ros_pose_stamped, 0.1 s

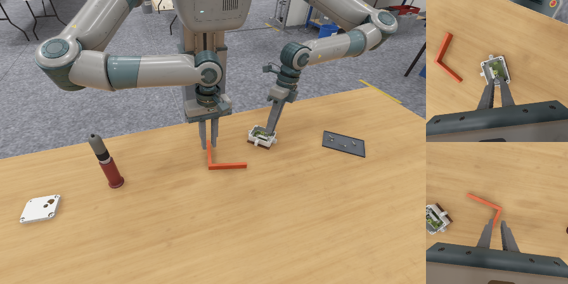R 496 -160 88, -1 0 -100, 1 -100 0, 22. L 467 90 66, 10 -18 -98, -53 82 -21, 16. Base. Camera 994 -313 589, -69 23 -69, 32 95 0
right_pose: {position: {x: 0.4956, y: -0.1596, z: 0.0875}, orientation: {x: -1.000, y: -0.004, z: 0.003, w: 0.002}}
right_gripper: {position: 0.0224}
left_pose: {position: {x: 0.4670, y: 0.0895, z: 0.0661}, orientation: {x: -0.280, y: 0.954, z: -0.102, w: 0.021}}
left_gripper: {position: 0.0159}
base: {forward: 0.0000, left: 0.0000, turn_left: 0.000}

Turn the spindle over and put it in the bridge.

right_pose: {position: {x: 0.4956, y: -0.1597, z: 0.0876}, orientation: {x: -1.000, y: -0.004, z: 0.003, w: 0.002}}
left_pose: {position: {x: 0.4666, y: 0.0891, z: 0.0629}, orientation: {x: -0.280, y: 0.954, z: -0.102, w: 0.021}}
left_gripper: {position: 0.0000}
base: {forward: 0.0001, left: 0.0000, turn_left: 0.000}
